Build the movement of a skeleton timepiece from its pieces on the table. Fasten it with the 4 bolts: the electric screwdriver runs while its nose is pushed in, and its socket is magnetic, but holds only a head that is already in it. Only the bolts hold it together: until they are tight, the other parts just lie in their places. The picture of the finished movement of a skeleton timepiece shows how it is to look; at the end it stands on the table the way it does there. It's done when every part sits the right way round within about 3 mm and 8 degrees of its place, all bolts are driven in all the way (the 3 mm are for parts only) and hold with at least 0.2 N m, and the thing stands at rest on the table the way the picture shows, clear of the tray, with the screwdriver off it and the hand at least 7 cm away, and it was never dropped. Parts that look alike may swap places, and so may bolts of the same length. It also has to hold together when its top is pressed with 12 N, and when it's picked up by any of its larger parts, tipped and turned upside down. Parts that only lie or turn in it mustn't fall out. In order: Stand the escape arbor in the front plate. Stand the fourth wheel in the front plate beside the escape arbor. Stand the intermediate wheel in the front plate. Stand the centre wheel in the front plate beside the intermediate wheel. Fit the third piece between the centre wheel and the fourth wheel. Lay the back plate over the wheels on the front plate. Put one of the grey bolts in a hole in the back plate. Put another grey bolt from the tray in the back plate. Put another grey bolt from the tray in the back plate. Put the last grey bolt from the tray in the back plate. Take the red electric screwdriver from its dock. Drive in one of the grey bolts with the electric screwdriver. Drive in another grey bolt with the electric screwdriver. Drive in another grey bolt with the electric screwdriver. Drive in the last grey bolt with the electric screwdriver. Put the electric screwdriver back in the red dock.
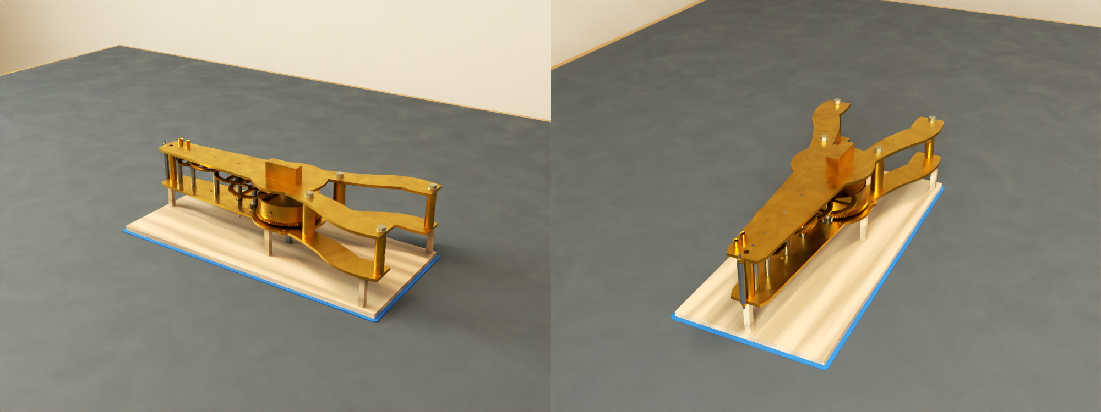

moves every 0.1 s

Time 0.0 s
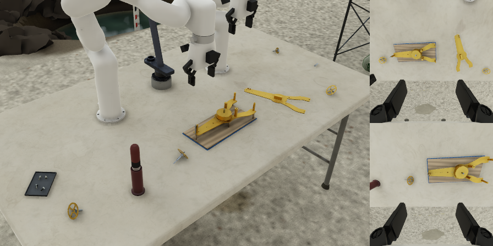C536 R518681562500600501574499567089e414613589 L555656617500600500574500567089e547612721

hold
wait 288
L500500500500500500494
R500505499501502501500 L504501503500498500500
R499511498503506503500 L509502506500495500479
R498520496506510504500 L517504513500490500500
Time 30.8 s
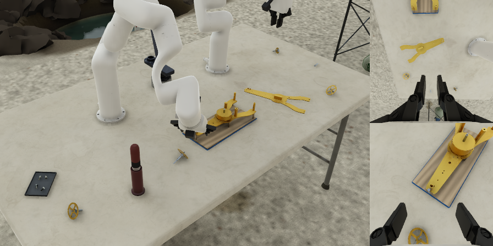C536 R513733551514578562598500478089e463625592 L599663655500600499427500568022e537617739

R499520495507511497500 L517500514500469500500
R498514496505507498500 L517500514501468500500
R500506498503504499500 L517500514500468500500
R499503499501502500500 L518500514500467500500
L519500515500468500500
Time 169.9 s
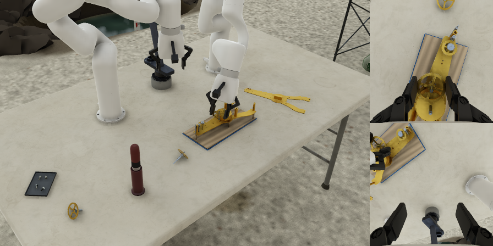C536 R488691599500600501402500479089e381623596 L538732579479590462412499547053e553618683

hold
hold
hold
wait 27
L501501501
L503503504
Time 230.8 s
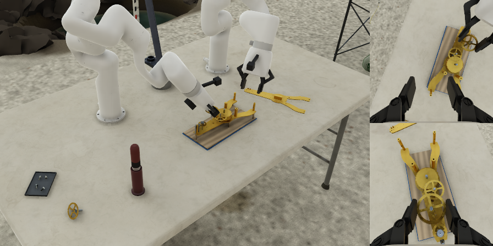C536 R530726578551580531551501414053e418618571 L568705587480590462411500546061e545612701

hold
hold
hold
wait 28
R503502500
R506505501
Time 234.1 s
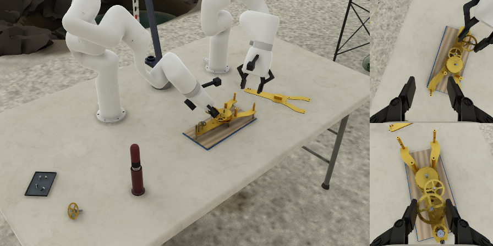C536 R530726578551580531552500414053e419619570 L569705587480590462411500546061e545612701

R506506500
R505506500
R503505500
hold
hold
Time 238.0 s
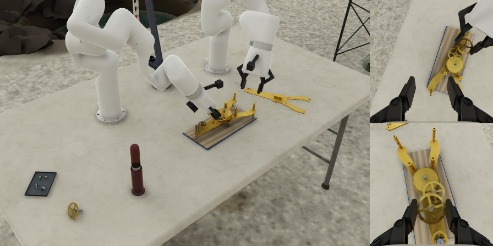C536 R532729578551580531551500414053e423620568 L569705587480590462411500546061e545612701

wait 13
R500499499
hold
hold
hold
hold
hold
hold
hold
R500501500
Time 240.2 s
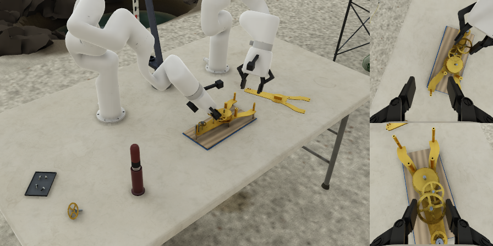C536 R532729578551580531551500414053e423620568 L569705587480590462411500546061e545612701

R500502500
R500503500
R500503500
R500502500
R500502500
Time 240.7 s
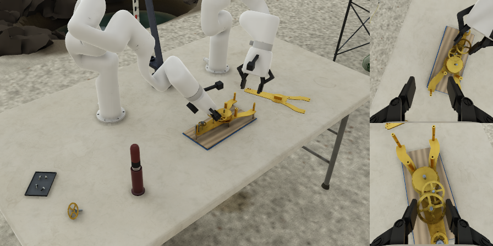C536 R532730578551580531551500414053e424620567 L568705587480590462411500546061e545612701

R500502500
R500502500
R500502500
R500503500
hold
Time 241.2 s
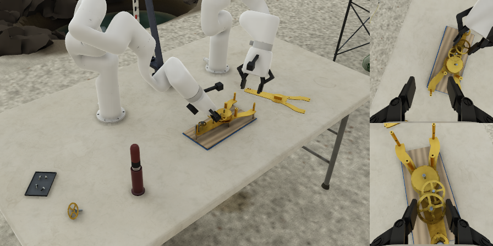C536 R532732578551580531551500414053e424621566 L569705587480590462411500546061e545612701

R500502500
R500502500
R500502500
R500502500
R500502500
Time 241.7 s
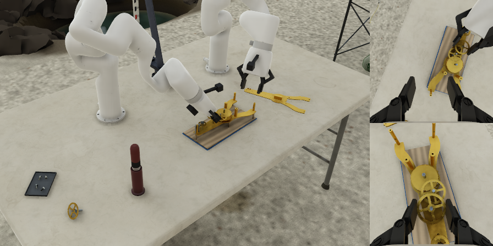C536 R532733578551580531551500414053e425621565 L569705587480590462411500546061e545612701

hold
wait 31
R500501500
hold
R500502500
hold
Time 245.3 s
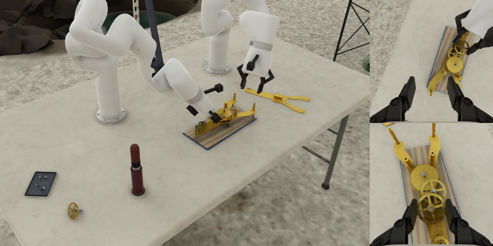C536 R532734578551580531551500414053e426622564 L568705587480590462411500546061e545612701

R500502500
hold
R500502500
hold
R500501499
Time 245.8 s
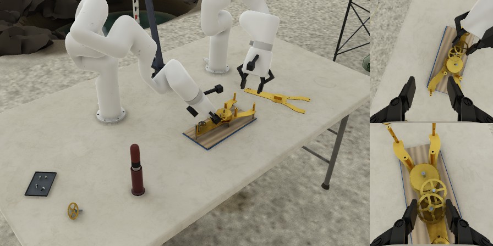C536 R532735578551580531551500414053e426622563 L569705587480590462411500546061e545612701

R500501499
hold
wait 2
Re497504494
hold
R500500500
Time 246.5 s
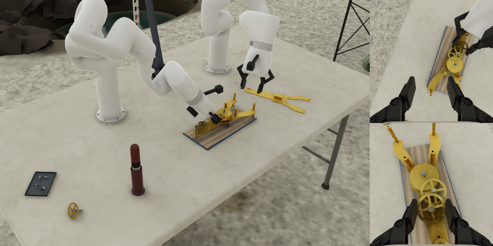C536 R532735578551580531551500414053e425623562 L569705587480590462411500546061e545612701

hold
R500500501499500501500
hold
R500500500499500501500
R500501500500500501500
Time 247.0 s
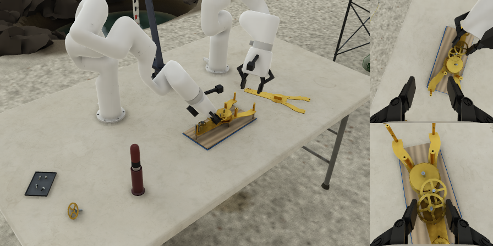C536 R532735578551581530551500414053e426623563 L568705587480590462411500546061e545612701

R500501500500500501500
R500500500
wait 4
R500500500
R500501500
hold
R500502500
hold
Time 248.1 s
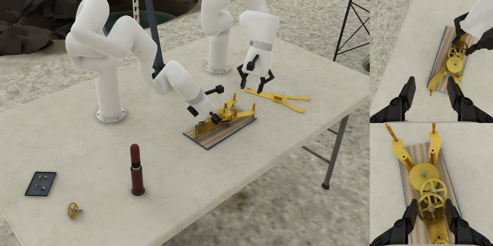C536 R532735578550581530551500414053e427622563 L568705587480590462411500546061e545612701

hold
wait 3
Re500502497
R500501500500500500514
R500501500500500500508
hold
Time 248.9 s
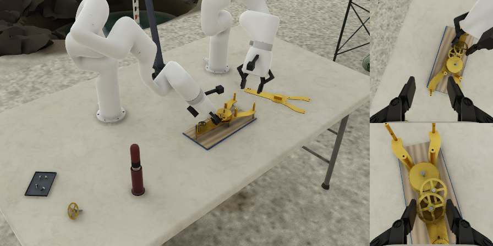C536 R532735578550581530551500414060e427623563 L569705587480590462411500546061e545612701

hold
R500500500
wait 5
R500498500
R500494500
R500489500
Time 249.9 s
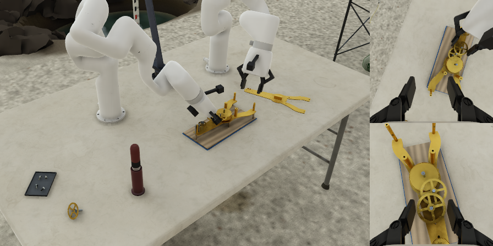C536 R532734578550581530551500414061e426622563 L568705587480590462411500546061e545612701

R500484499
R500481499
R500481500
R500485500
R500490500
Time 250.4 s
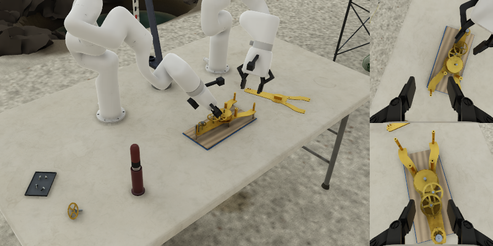C536 R532725578550581530551500414061e420619569 L569705587480590462411500546061e545612701

R499495500
hold
hold
R500500500
hold
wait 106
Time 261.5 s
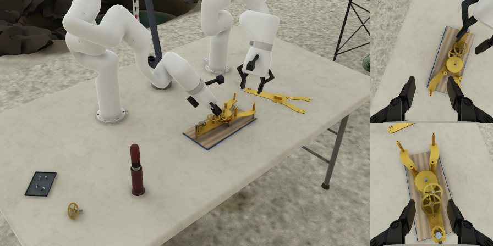C536 R532724578550581530551500414061e419619570 L568705587480590462411500546061e545612701

R499499499500501501500 L500500499
R497496496499504501500 L501498494
R493491491498508500500 L503496487
R484485483498513501500 L505494477
R477479475497518502500 L506493472
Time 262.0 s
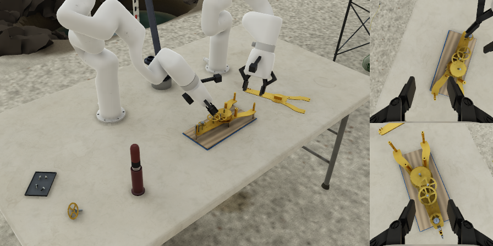C536 R527719572553583520537498407061e413616577 L570704580480590462411500546061e550613698

R474476470497521503500 L506491472
R473473468497523504504 L506491476
R472470467496525504500 L504494483
R470470468496525505500 L503496489
R470471468497525505500
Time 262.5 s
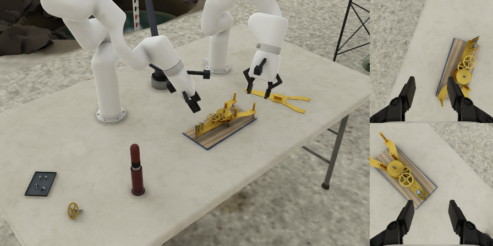C536 R512704555549587491494493400065e396616599 L573700570480590462411499546061e557616691

R470471467497526505497
R470472469497525506500 L499500500
R469469469498524506500e494506528
R470467468498525506500
R471467467498525506500
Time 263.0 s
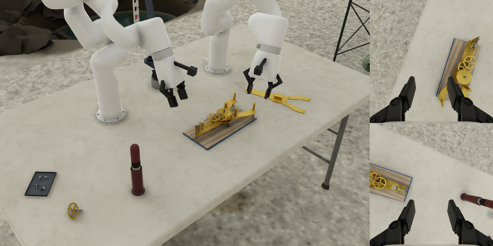C536 R497690540533589470454487412063e391619616 L573700570480590462411500546061e558616691

R470467469499525506500
R468467468500525506500
R468468468500525507504
R471471470500523506500
R483481482500514504500e523495506
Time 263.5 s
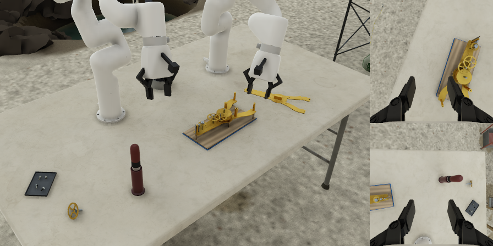C536 R481673522507591460421480442065e399617621 L573700570480590462411500546061e558616691

R494493494e525498516
R500499499500500501496e526501520
Re526503520
R501500501500500500500e527504521
Re528506521
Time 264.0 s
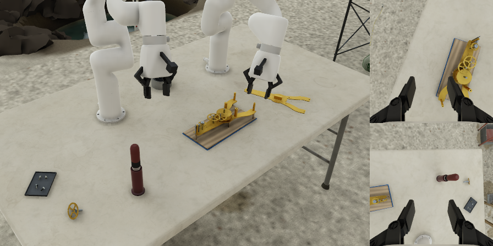C536 R480672522505592460420480443064e413618631 L573700570480590462411500546061e558616691

R500500500e529508520
R494496494500504501500e530506513
R482487483501514503500
R472484474501522505504
R470494471502524505500
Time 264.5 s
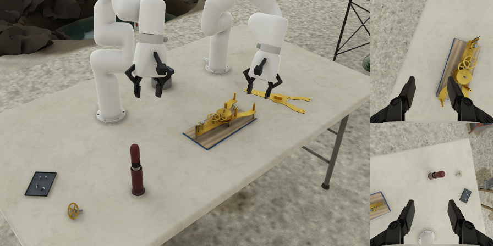C536 R472668513492592462411476462065e427619633 L573700570480590462411500546061e557616691

R473508473503523505500
R475517476502520505497e514492471
R478520478502518504500
R478523479502517503500
R478525479502517503500
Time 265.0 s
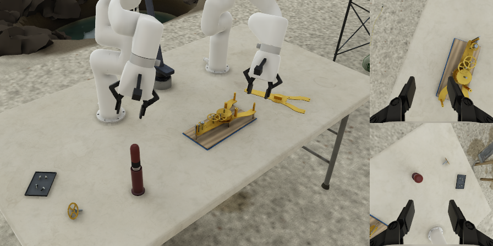C536 R459678500473593474404471495065e433614617 L573700570480590462411500546061e557616691

R482524479502516503500
R481524478503517503500
R480524478503517503500
R479524478503517503500
R478523477503517503500
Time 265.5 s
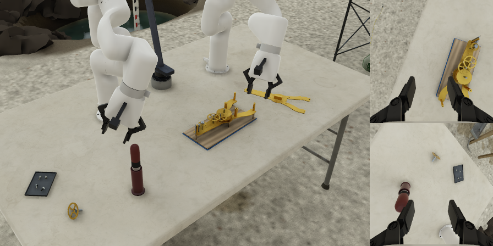C536 R448691488462592490409466524065e427612592 L573700570480590462411500546061e557616691

R477523478504516502500
R479522479504516502500
R478524480504517502500
R481524479503517501500
R481523478504517501500
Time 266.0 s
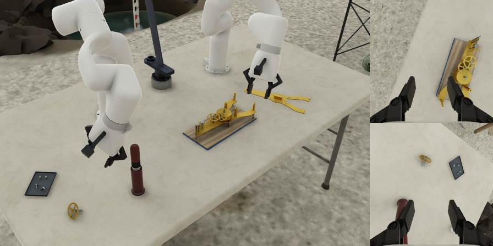C536 R437703476460591509422461548065e419620567 L573700570480590462411500546061e557616691

R479523480504516501500e490526461
R480522480504516501500
R479524479504517500500
R480526479504517500500
R478525479504516500500
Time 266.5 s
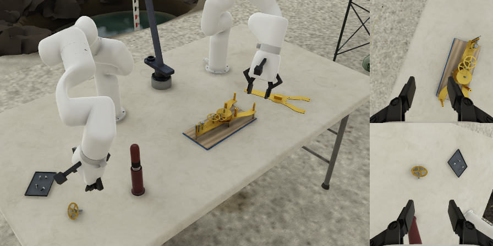C536 R427715466465590527439456566065e415636547 L573700570480590462411500546061e557616691

R480524479504516500500
R478524478504517500500
R482521480503515499500
R485519482503513499500
R485518488503512499500
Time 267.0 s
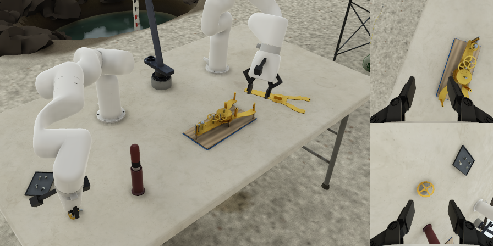C536 R417727455476588542459452577065e419661532 L573700570480590462411500546061e557616691

R488515495503509499500
R495505495500503500500e516540493
R504497495
hold
hold
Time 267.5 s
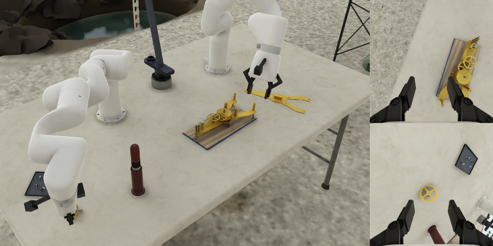C536 R415730453480587544464451579065e424677528 L573700570480590462411500546061e557616691

hold
R501499500500500500500 L500500500
hold
hold
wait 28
R501502499e503506499
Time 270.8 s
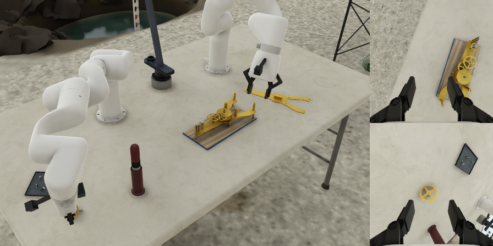C536 R415730453480587544464451579065e424677528 L573700570480590462411500546061e557616691

R500506500e508518499
R499514504500500499500
R497522509500501498500e521551502
R498521510
R497512505
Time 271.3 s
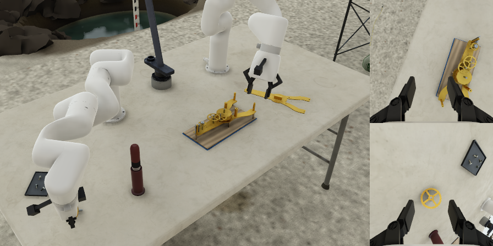C536 R414738455482588544463453580065e432695529 L573700570480590462411500546061e557616691

R499503501
R500501501500500500500
hold
hold
hold
hold
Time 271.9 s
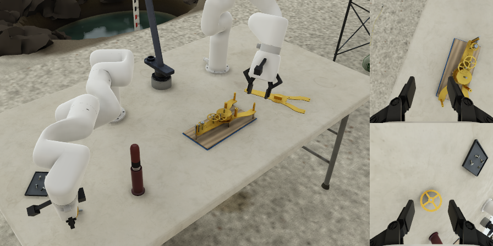C536 R414738456482588544463453580065e432697529 L573700570480590462411500546061e557616691

hold
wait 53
R503499498500499500500
R509497493499496500500
R517494488499493501500
R523492486499491501500e497475498
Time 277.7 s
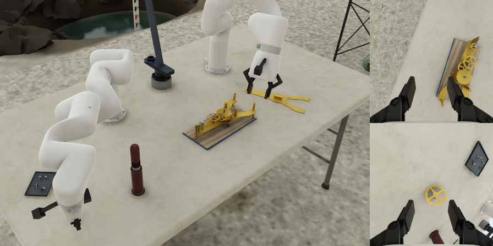C536 R419737452478588542458453578065e432692529 L573700570480590462411500546061e558616691

R524493488499491501500
R518495492500493501500e495465500
R507498498e493460502
R493498503500501500500e493458505
R484498508500505499500
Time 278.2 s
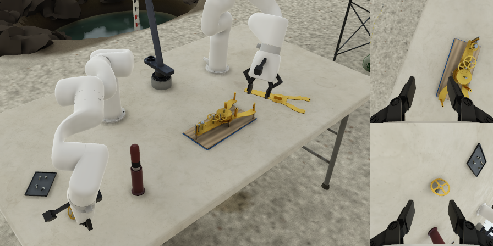C536 R425735452474587541453451574065e429673529 L573700570480590462411500546061e558616691

R477497511499509498500e494460509
R470496512499510499500
R484497510499508498500e498476508
R487498506499505499500
R495498502499502499500
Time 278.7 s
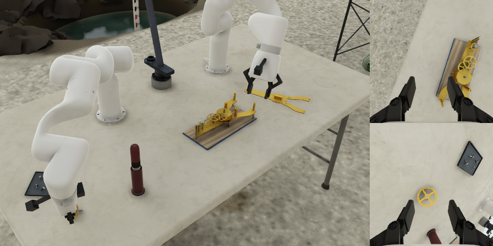C536 R413734456482588543463453580065e427658533 L573700570480590462411500546061e558616691

hold
hold
R500500500
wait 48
R500503500
R500508501
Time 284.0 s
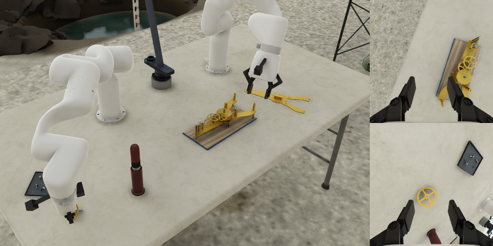C536 R414734456482589543463454581065e426658533 L573700570480590462411500546061e557616691

R499514503
R499519504
R499519504
R499517504
R499512503
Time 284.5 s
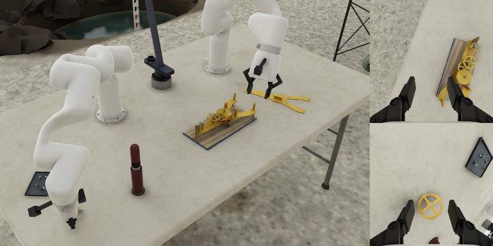C536 R413743458482588543463453580065e427658533 L573700570480590462411500546061e557616691

R499508502
R499506501
hold
hold
hold
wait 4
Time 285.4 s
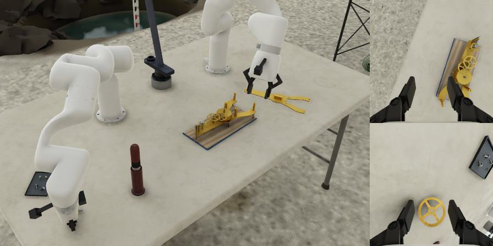C536 R413746459482589543463454581065e427657533 L573700570480590462411500546061e557616691

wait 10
R500500500500500500460
R500500500500500500460
R500500500500500500460
R500500500500500500460
R500500500500500500490
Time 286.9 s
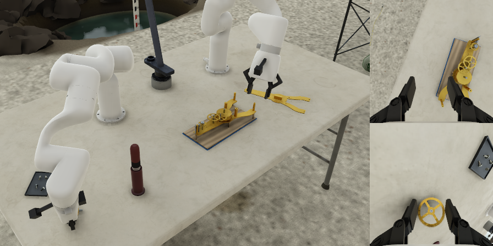C536 R412746459482589543463454581054e427657533 L573700570480590462411500546061e557616691

R500500500500500500490
R500500500500500500490
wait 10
R500498500
R500494500
R499486500
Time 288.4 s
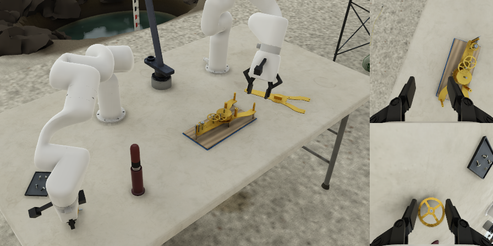C536 R412744459482589543463454581053e427657534 L573700570480590462411500546061e557616691

R499478500
R499476500
R500478500
R500484500
R500488500
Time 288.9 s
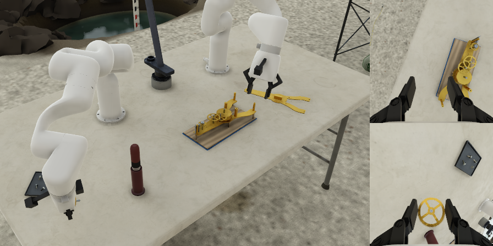C536 R412733459482589542463454581053e427653535 L573700570480590462411500546061e557616691

R500493500
hold
hold
hold
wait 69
R501498503499499500500
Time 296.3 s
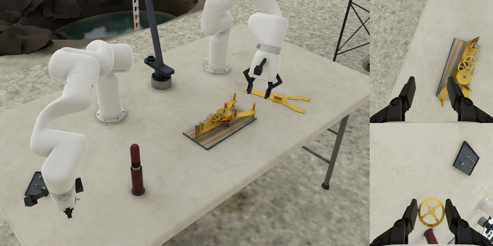C536 R412732459482589543463454581053e427653535 L573700570480590462411500546061e557616691

R502496508498499499500
R505491516495498498500
R508488528492497496500
R512484538489496495500
R512482544487496494500
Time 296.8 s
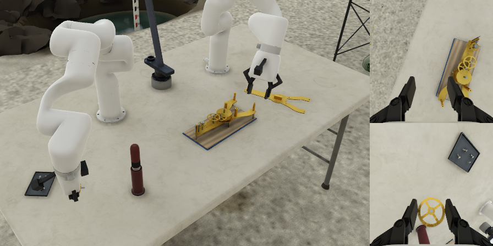C536 R415727470485594531457465583053e427632551 L573700570480590462411500546061e558616691

R513482548487496493500
R513481547487496493500
R516481548488495493500
R518483546489494493500
R521485545491492494500
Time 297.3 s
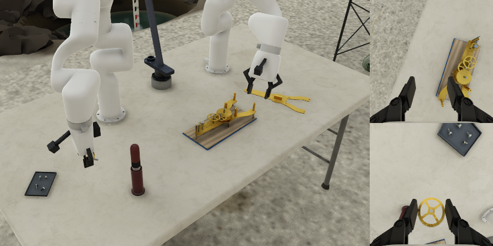C536 R423717495495600507447491584053e421613589 L573700570480590462411500546061e558616691

R527489545494489495500
R531493543496485497500
R533498540499483498500
R535499536500482499500
R536499536501482500500
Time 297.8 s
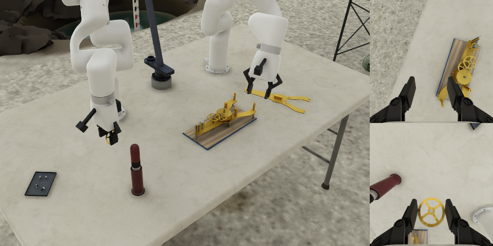C536 R439714518500600500425500567053e415613614 L573700570480590462411500546061e558616691

R537499536501481500500
R538502537501481500500
R537502536500481499500
R536501535501482499500
R537500535501481500500
